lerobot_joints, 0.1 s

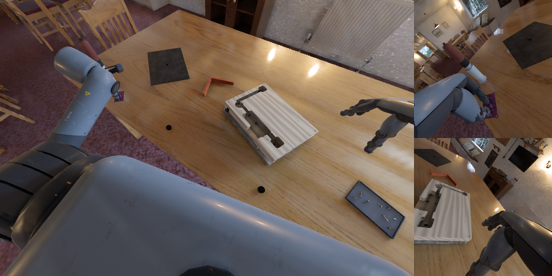R joints -7 69 19 141 72 -79 22, 453 -300 194, -1 0 -100, 94 34 -1, 96, tips 17 -13 122, 29 106 123, 6 107 125, -18 107 121. L joints -25 46 24 131 24 -91 57, 380 537 94, 0 0 -100, -59 -81 0, 0, tips 17 -36 123, 24 -55 125, 6 -44 70, -13 -40 63. Torso joints 554. Base. Head 21 62. Camera 110 23 530, 44 17 -88, 36 -93 0
{"right_j1.pos": -6.8, "right_j2.pos": 69.3, "right_j3.pos": 19.1, "right_j4.pos": 140.9, "right_j5.pos": 71.9, "right_j6.pos": -79.1, "right_j7.pos": 21.9, "right_grip.pos": 100, "right_thumb_x.pos": 16.9, "right_thumb_y.pos": -12.7, "right_thumb_z.pos": 121.9, "right_index_x.pos": 29.1, "right_index_y.pos": 106.0, "right_index_z.pos": 123.5, "right_middle_x.pos": 5.6, "right_middle_y.pos": 107.0, "right_middle_z.pos": 124.6, "right_ring_x.pos": -18.0, "right_ring_y.pos": 106.9, "right_ring_z.pos": 121.0, "left_j1.pos": -24.7, "left_j2.pos": 46.0, "left_j3.pos": 24.4, "left_j4.pos": 130.7, "left_j5.pos": 24.0, "left_j6.pos": -91.0, "left_j7.pos": 56.8, "left_grip.pos": 0, "left_thumb_x.pos": 16.6, "left_thumb_y.pos": -35.6, "left_thumb_z.pos": 123.5, "left_index_x.pos": 24.2, "left_index_y.pos": -55.0, "left_index_z.pos": 124.9, "left_middle_x.pos": 5.6, "left_middle_y.pos": -43.8, "left_middle_z.pos": 70.1, "left_ring_x.pos": -13.2, "left_ring_y.pos": -40.5, "left_ring_z.pos": 62.7, "t1.pos": 554.3, "forward.pos": 0.0, "left.pos": 0.0, "turn_left.pos": 0.0, "pan.pos": 21.0, "tilt.pos": 62.2}

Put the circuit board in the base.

{"right_j1.pos": -6.8, "right_j2.pos": 69.3, "right_j3.pos": 19.2, "right_j4.pos": 140.9, "right_j5.pos": 71.9, "right_j6.pos": -79.1, "right_j7.pos": 21.9, "right_grip.pos": 100, "right_thumb_x.pos": 16.8, "right_thumb_y.pos": -12.6, "right_thumb_z.pos": 122.0, "right_index_x.pos": 29.1, "right_index_y.pos": 105.9, "right_index_z.pos": 123.5, "right_middle_x.pos": 5.6, "right_middle_y.pos": 106.9, "right_middle_z.pos": 124.6, "right_ring_x.pos": -18.0, "right_ring_y.pos": 106.8, "right_ring_z.pos": 121.1, "left_j1.pos": -23.7, "left_j2.pos": 46.8, "left_j3.pos": 27.3, "left_j4.pos": 133.1, "left_j5.pos": 29.2, "left_j6.pos": -93.1, "left_j7.pos": 53.5, "left_grip.pos": 0, "left_thumb_x.pos": 17.6, "left_thumb_y.pos": -38.7, "left_thumb_z.pos": 122.9, "left_index_x.pos": 24.2, "left_index_y.pos": -52.2, "left_index_z.pos": 124.1, "left_middle_x.pos": 5.6, "left_middle_y.pos": -43.8, "left_middle_z.pos": 70.0, "left_ring_x.pos": -13.2, "left_ring_y.pos": -40.5, "left_ring_z.pos": 62.9, "t1.pos": 554.3, "forward.pos": 0.0, "left.pos": 0.0, "turn_left.pos": 0.0, "pan.pos": 21.0, "tilt.pos": 62.2}
